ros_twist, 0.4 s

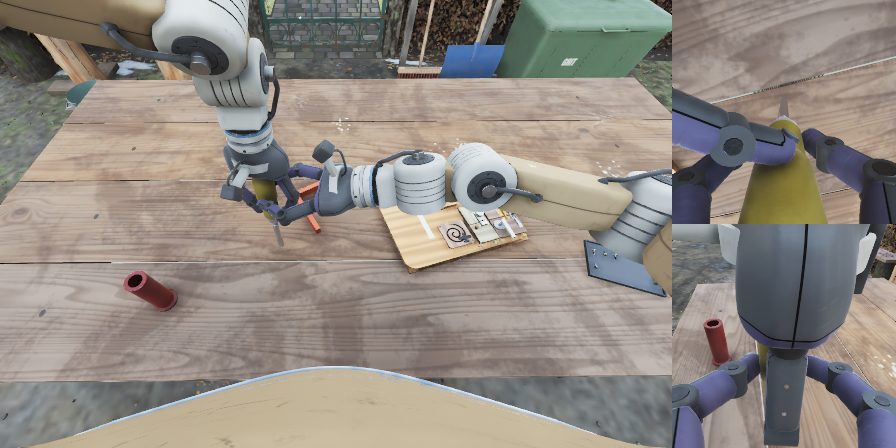R 386 107 232, 19 93 -31, 98 -20 0, 27, tips 0 -23 145, 0 21 146. L 385 115 190, -3 2 -100, 19 98 2, 24, tips 0 20 146, 0 -21 147. Base. Head 0 57. Camera 92 0 593, 54 0 -84, 0 -100 0

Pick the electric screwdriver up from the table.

right_twist: {linear: {x: 0.000, y: 0.000, z: 0.000}, angular: {x: 0.00, y: 0.00, z: 0.00}}
right_gripper: {position: 0.013}
right_thumb: {thumb_x: 0.000, thumb_y: 0.000, thumb_z: 0.000}
right_index: {index_x: 0.000, index_y: 0.000, index_z: 0.000}
left_twist: {linear: {x: 0.001, y: 0.002, z: -0.005}, angular: {x: 0.00, y: 0.00, z: 0.00}}
left_gripper: {position: 0.007}
left_thumb: {thumb_x: 0.000, thumb_y: -0.046, thumb_z: -0.028}
left_index: {index_x: 0.000, index_y: 0.063, index_z: -0.046}
cmd_vel: {linear: {x: 0.000, y: 0.000}, angular: {z: 0.000}}
head: {pan: 0.00, tilt: 0.00}
